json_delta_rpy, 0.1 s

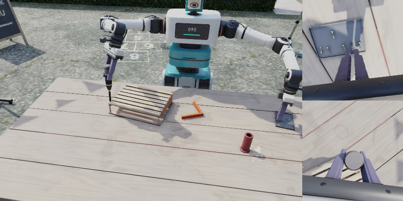R 518 -430 244, 25 -25 -93, -70 -71 1, 36. L 466 518 42, 0 0 -100, 97 -23 0, 9. Base. Camera 1634 -20 875, -82 -13 -56, -15 99 0

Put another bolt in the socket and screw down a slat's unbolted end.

{"right": {"position": {"x": 0.6, "y": -1.2, "z": -0.7}, "grip": 0.16}, "left": {"grip": 0.08}}
